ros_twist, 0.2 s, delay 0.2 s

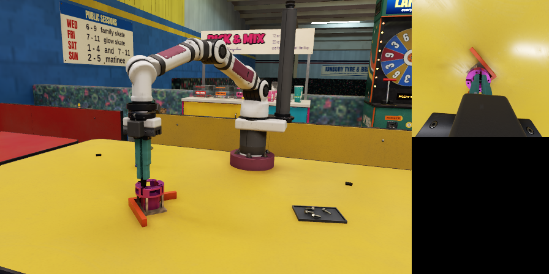R 523 -172 102, 0 0 -100, 2 -100 0, 4. Camera 1145 196 340, -93 -31 -20, -32 95 2

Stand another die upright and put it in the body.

twist: {linear: {x: -0.001, y: 0.006, z: -0.015}, angular: {x: 0.00, y: 0.00, z: 0.00}}
gripper: {position: 0.002}
